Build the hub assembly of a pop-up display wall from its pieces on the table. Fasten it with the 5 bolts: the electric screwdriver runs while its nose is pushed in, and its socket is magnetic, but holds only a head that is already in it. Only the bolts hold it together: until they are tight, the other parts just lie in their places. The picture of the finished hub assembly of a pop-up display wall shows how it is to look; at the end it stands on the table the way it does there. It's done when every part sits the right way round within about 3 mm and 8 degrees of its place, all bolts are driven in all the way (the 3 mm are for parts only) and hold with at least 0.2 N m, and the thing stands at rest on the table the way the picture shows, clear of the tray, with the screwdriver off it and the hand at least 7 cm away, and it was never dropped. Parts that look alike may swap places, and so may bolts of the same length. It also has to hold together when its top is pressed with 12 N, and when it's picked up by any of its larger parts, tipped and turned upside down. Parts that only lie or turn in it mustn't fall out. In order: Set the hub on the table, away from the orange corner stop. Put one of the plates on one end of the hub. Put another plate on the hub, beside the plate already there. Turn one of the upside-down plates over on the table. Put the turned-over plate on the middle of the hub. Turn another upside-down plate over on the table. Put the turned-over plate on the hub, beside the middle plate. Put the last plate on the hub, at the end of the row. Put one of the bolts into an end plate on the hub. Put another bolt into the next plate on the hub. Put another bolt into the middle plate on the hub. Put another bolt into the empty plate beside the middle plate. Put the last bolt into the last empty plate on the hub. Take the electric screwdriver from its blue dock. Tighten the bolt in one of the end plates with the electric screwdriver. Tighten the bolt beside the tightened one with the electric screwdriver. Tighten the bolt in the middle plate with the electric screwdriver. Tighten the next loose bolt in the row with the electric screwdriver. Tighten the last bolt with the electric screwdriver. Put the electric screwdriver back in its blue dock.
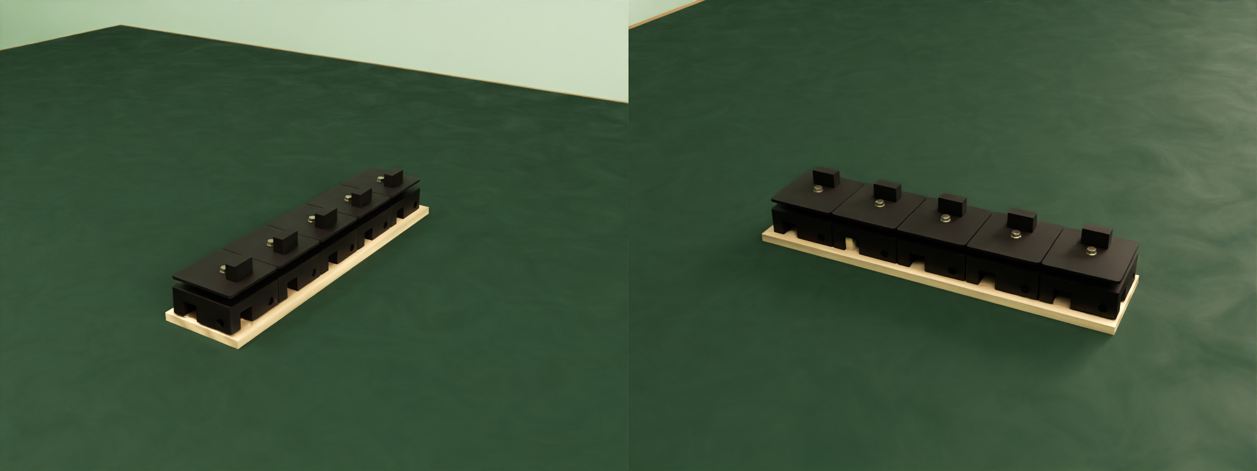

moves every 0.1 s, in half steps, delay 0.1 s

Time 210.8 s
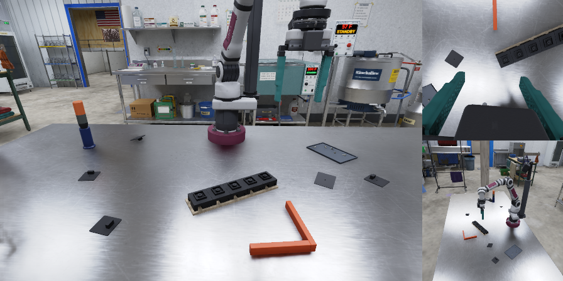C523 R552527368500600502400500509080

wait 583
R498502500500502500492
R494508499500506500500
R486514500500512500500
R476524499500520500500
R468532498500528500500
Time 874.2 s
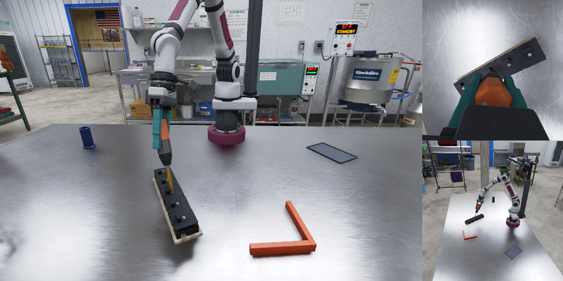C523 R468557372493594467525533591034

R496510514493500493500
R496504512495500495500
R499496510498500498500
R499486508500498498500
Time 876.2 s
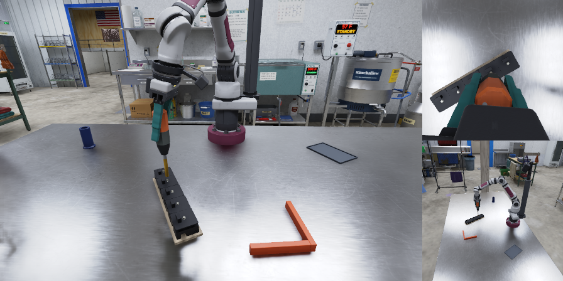C523 R468549372477597505521500598034

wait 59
R500500500
R500504502
R498508502
R498508502
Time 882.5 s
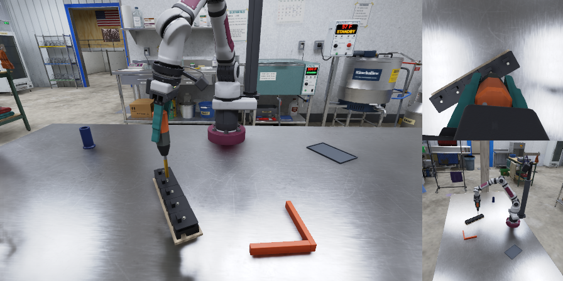C523 R468550373477597505521500598034

R498508500
hold
R500502500
hold
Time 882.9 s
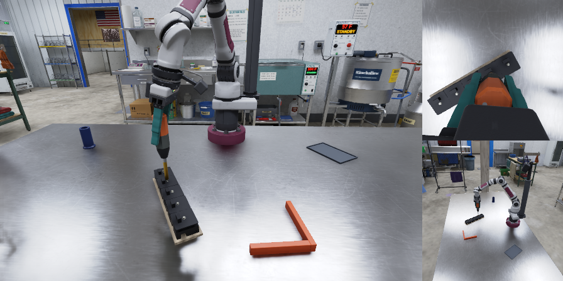C523 R468552373477597505521500598034

R500500500
R500500498
R502500498
R503502496
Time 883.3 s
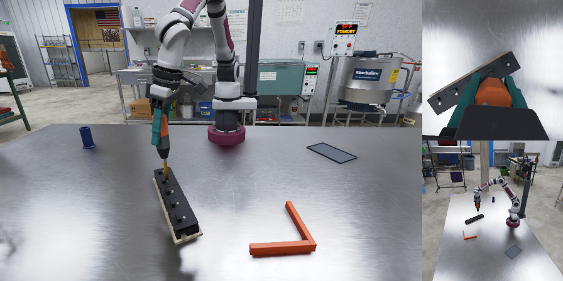C523 R468552372477597505521500598034

R503502496
hold
hold
hold
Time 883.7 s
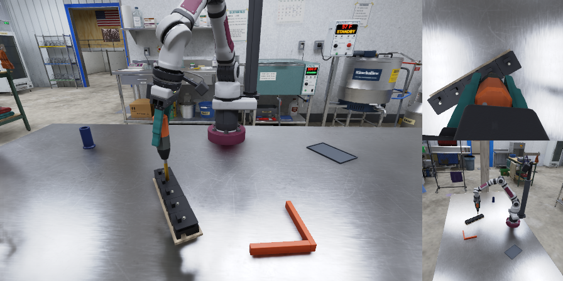C523 R468553372477597505521500598034

hold
hold
R500500500
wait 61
R498504500
R498506500
R500508500
R500508500
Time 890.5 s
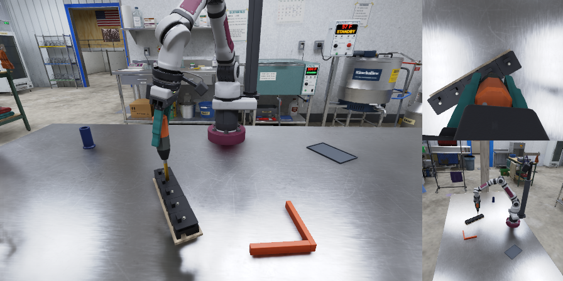C523 R468553372478597505521500598034

R500508500
hold
hold
R500506500
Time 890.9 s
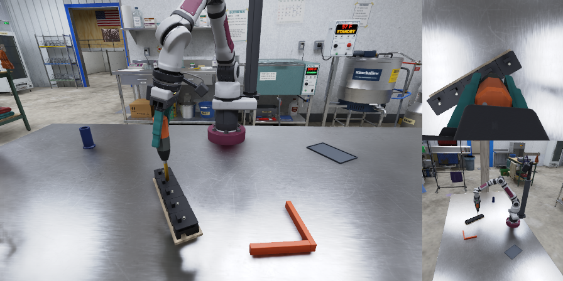C523 R468553372478597505521500598034

hold
hold
hold
hold
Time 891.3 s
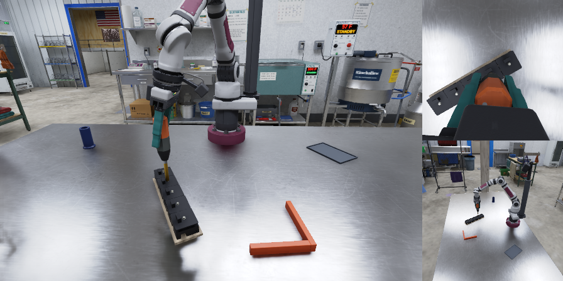C523 R468554372478597505521500598034

R500506500
hold
R500508502
hold
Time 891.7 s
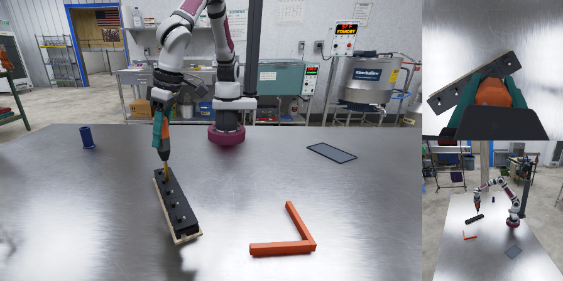C523 R468554372478597505521500598034

hold
R500506500
hold
hold
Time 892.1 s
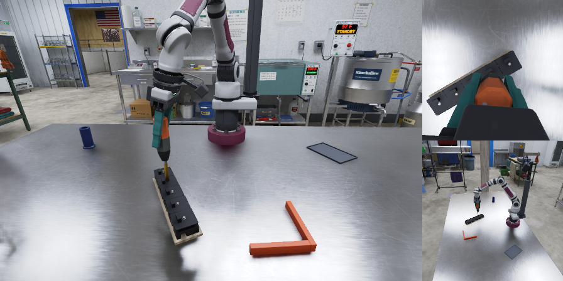C523 R468554372478597505521500598034

R500508500
hold
hold
hold
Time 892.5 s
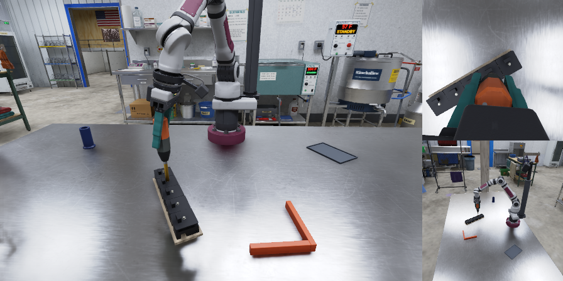C523 R468554372477597505521500598034

hold
hold
hold
hold
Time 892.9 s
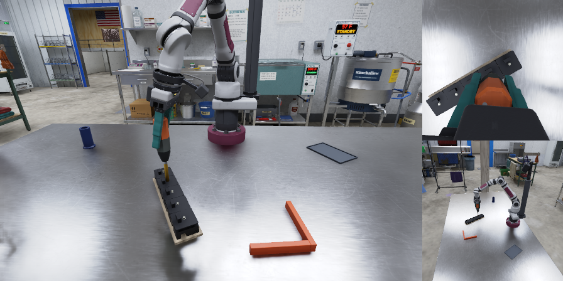C523 R468554372477597505521500598034

hold
hold
hold
R500506500
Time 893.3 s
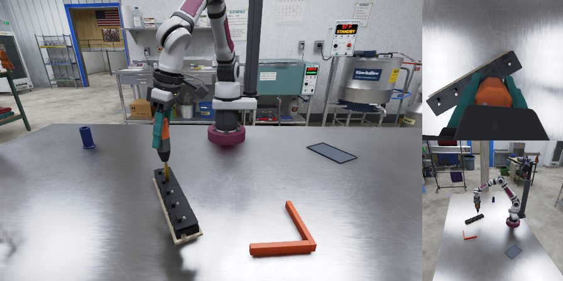C523 R468554372477597505521500598034

hold
hold
hold
R500506500
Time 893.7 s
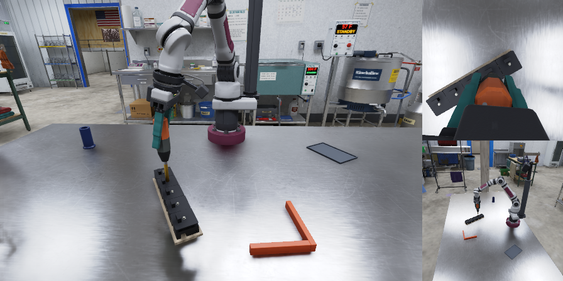C523 R468554372477597505521500598034

R500506500500500500500
hold
hold
hold
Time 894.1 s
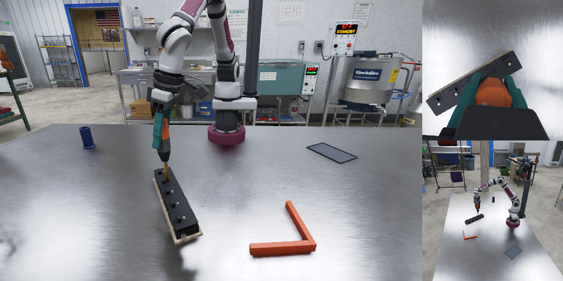C523 R468554372477597505521500598034

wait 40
R498502502498500500500
R497500504496500499500
R497500508492500497500
R494502511488500496500
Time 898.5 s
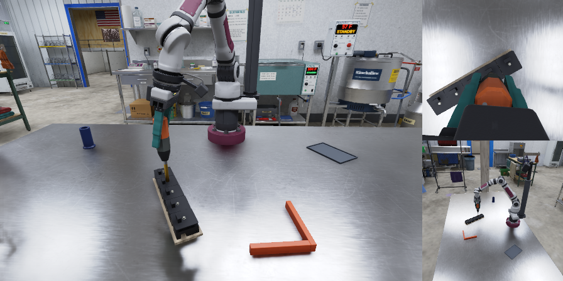C523 R468554373478598503521502598034

R494504513489500494500
R494502513489502494500
R494504513491502495500
R494506513491500495500
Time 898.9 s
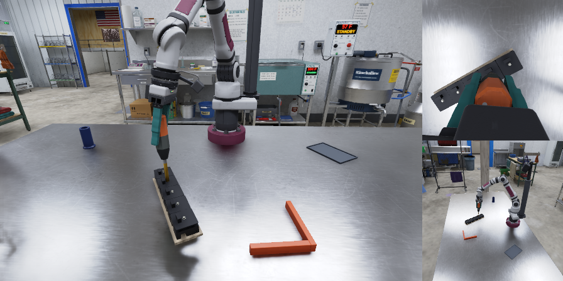C523 R467554376482598494521510597034

R494506513491500495500
R494506513491500495500
R496508514491502495500
R496508514491502495500
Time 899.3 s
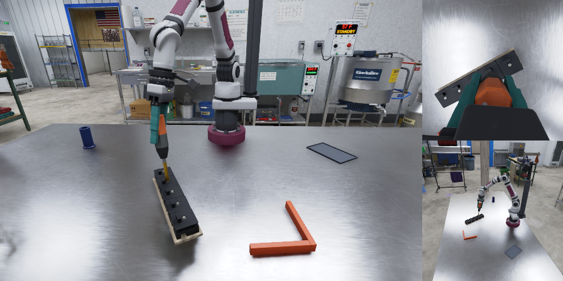C523 R465555378487598485521518596034

R496508516491500495500
R494508515491500495500
R496508516493500495500
R496508514493500495500
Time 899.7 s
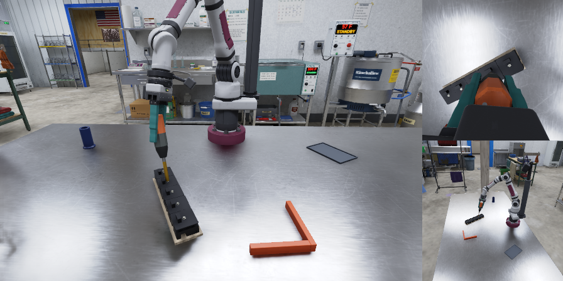C523 R464556381491596475522526594034

R496510514493500495500
R496510514493500495500
R498510514493500495500
R496510512493500495500
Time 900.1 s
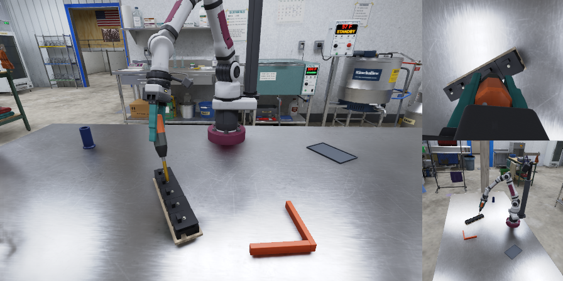C523 R463557384494594466524534591034

R496506512495500495500
R497500510495498495500
R499490508
R501478506504500499500
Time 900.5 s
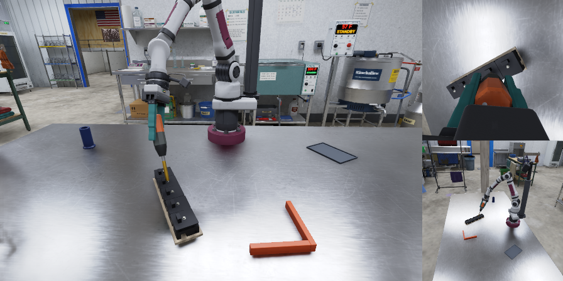C523 R462557386497592461524538589034

R502476502510500503500
R502482498515500508500
R503484496521500509500
R503484494527500512500
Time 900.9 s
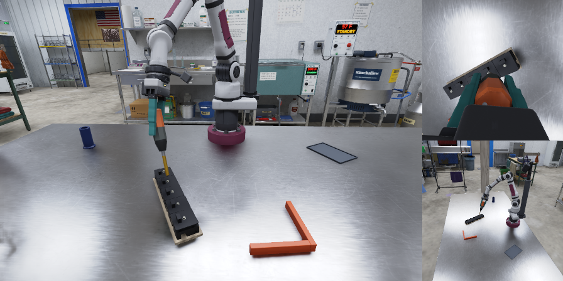C523 R463554386493595470523531592034

R501484494528500514500
R501486496526500514500
R503490494527500512500
R503490494525500511500
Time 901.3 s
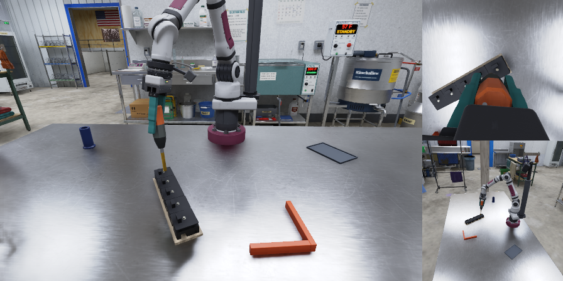C523 R463550385484598491521513597034

R501492494519500509500
R501494496513500508500
R500498498507500505500
R500502500
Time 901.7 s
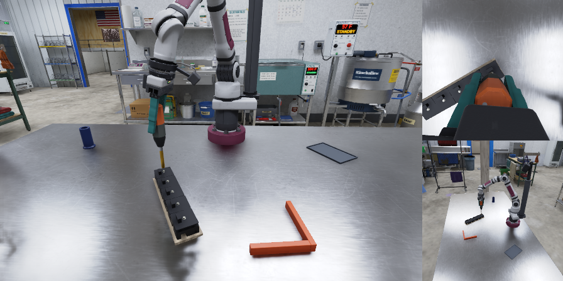C523 R463549384477597504521501598034

hold
hold
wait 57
R500500500
R502508500
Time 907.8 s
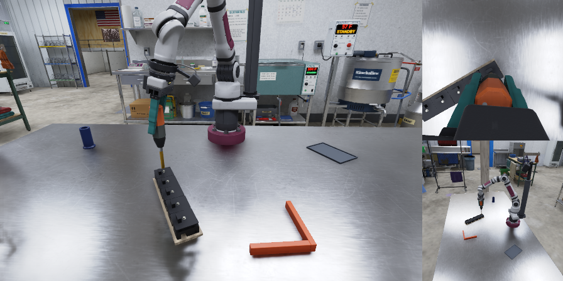C523 R463549384477597504521501598034

R502512500
R500510500
R500504502
R500502502
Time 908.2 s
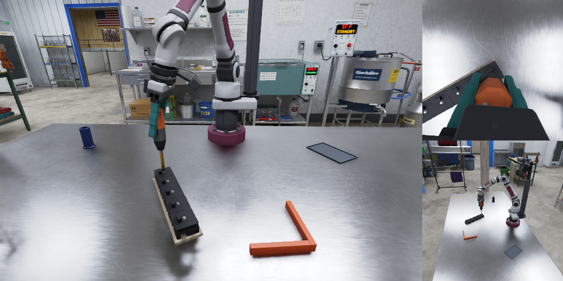C523 R463552384477597504521501598034

hold
hold
R502502500
hold
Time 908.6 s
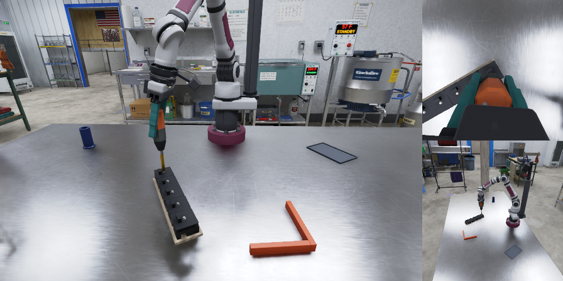C523 R463552384477597505521500598034

R500502500
hold
hold
hold
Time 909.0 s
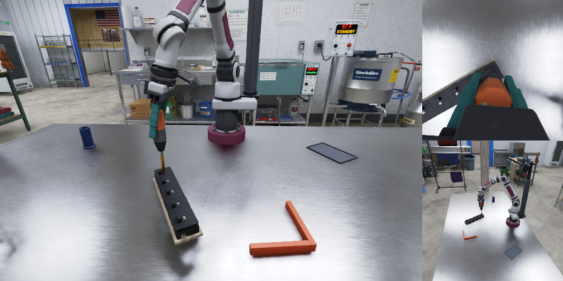C523 R463552384477597504521501598034

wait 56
R500500500
R500504498
R502506498
R502508500
R500508500
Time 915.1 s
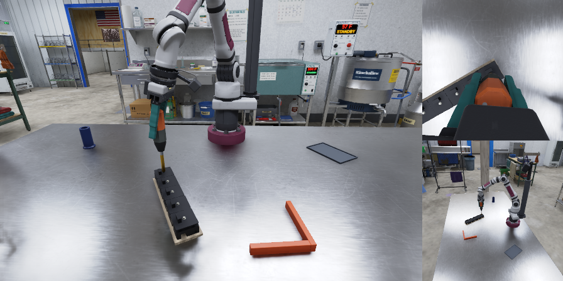C523 R463553384477597505521500598034

R500508500500500498500
hold
hold
hold
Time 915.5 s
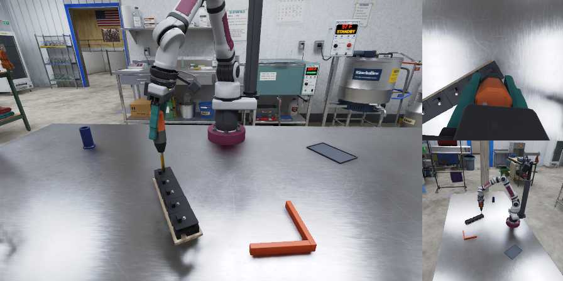C523 R463553384477597505521500598034

R502508500
hold
hold
hold
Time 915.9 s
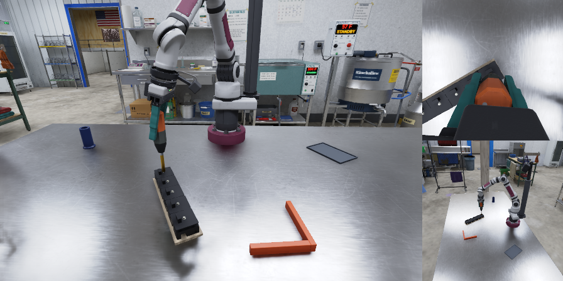C523 R463553384477597505521500598034

hold
hold
R502506502
hold
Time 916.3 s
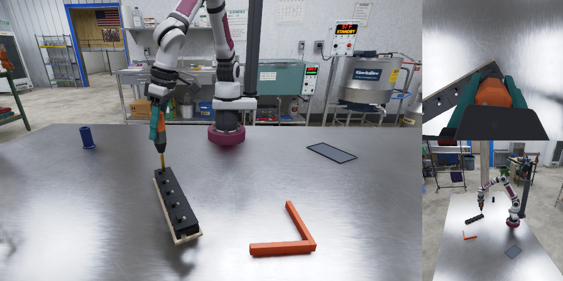C523 R463553384477597505521500598034

hold
hold
hold
hold
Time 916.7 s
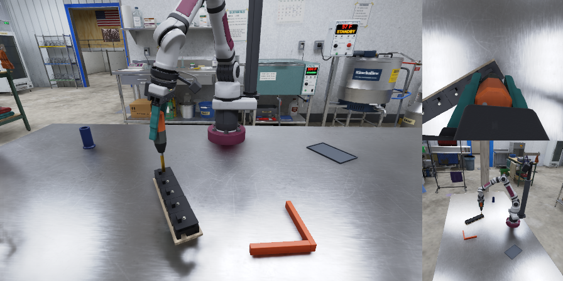C523 R463554384476597505521500598034

hold
R502508500
hold
hold
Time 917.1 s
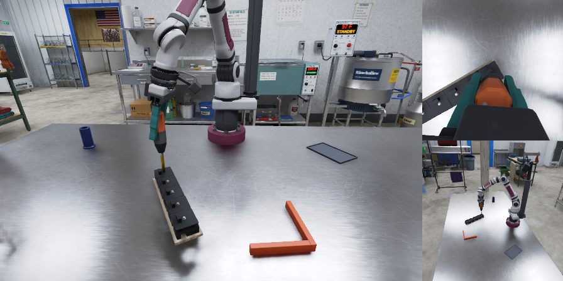C523 R463554384476597505521500598034

R500506502
hold
hold
hold
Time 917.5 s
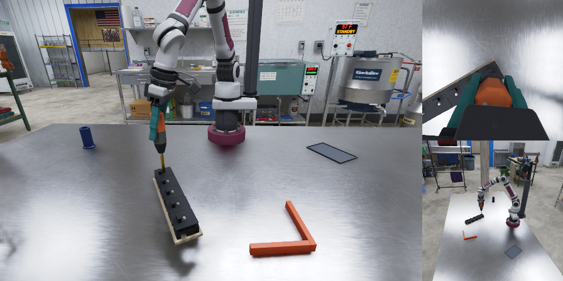C523 R463554384477597505521500598034

hold
hold
hold
R500506500
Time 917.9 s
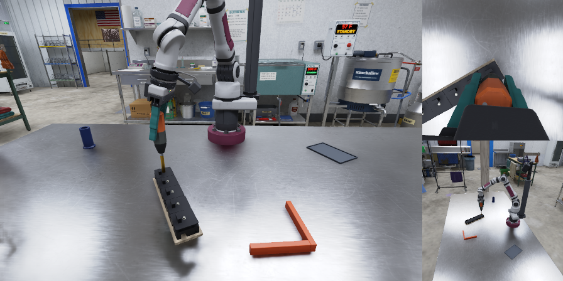C523 R463554384477597505521500598034

hold
hold
hold
hold
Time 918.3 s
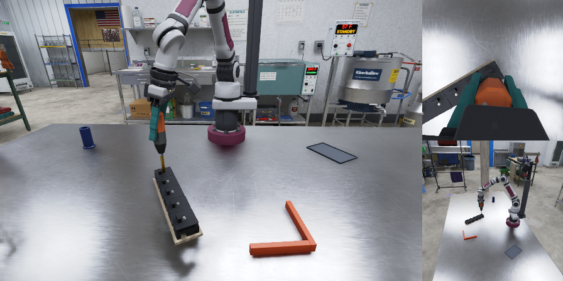C523 R463554384477597505521500598034

hold
hold
hold
hold
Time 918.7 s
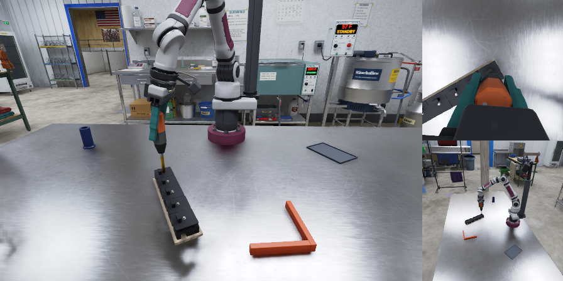C523 R463554384477597505521500598034

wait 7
R502504502
R499500504498500498500
R499500508494500497500
R496502512491502495500
R496502514489502494500
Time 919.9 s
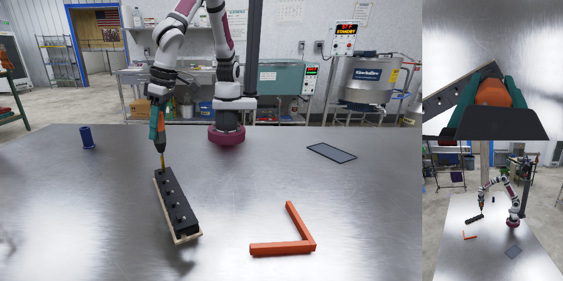C523 R463554385478597502521502598034

R496504514489500494500
R496504514491500493500
R496506514491500493500
R496506514489500492500
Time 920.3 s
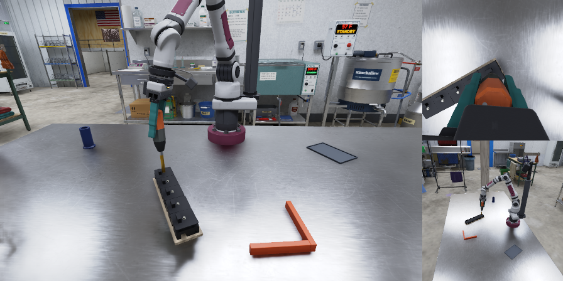C523 R462554387481598493521511597034

R496504514491500493500
R496506514491502493500
R498506514491502493500
R498506514489500492500
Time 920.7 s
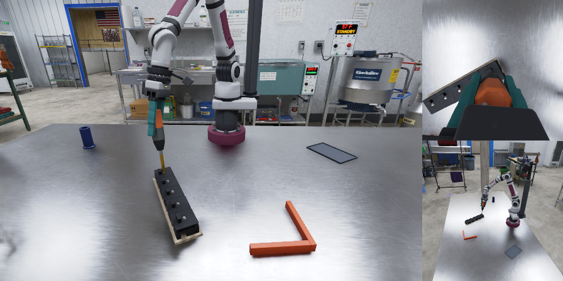C523 R460555390485598484521519596034

R496508514489500492500
R496508514491500491500
R496508514491500493500
R496508514491500493500
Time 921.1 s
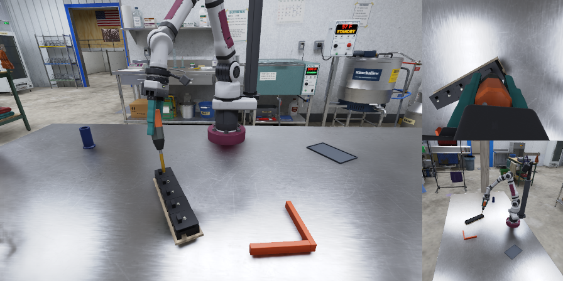C523 R459556393490596474523527593034

R496508514493500493500
R496510516493500495500
R496510516493498495500
R496504514493498495500
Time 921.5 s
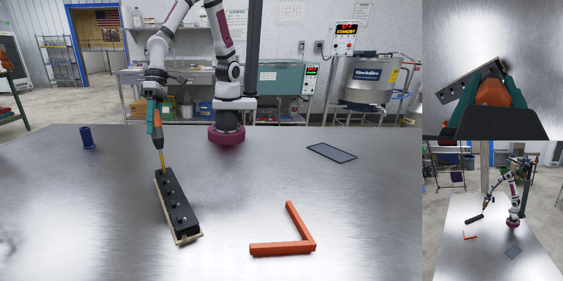C523 R458557395494593465524535590034

R498496512497500495500
R499482508
R497470506
R493458507500498500500
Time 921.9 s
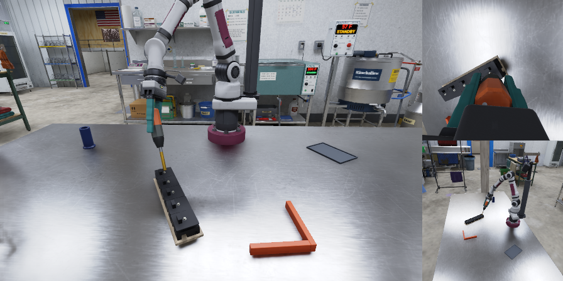C523 R458555398497592461525538589034

R484442510502496502500
R463440521503492505500
R432452537507486507500
R409464548511482510500
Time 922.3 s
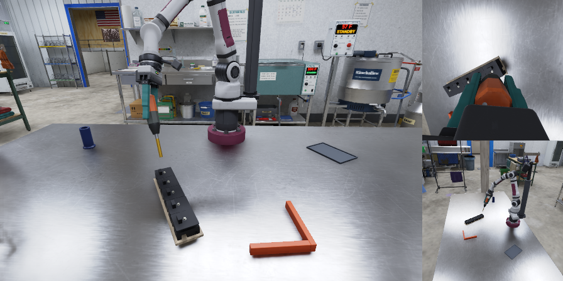C523 R454545401497593463521537590034

R400472555512480512500
R397474556512480514500
R397476558512480514500
R397480556512480514500
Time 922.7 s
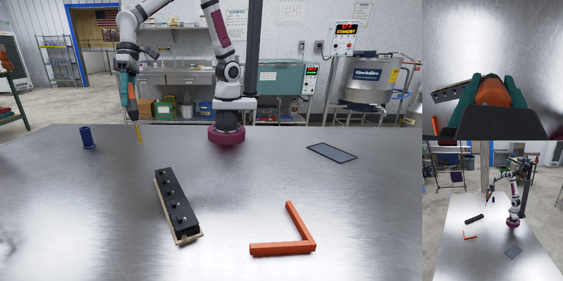C523 R434539412495595470506530595034

R398486554512480514500
R396490554512480514500
R395490556512480514500
R395490558512480514500
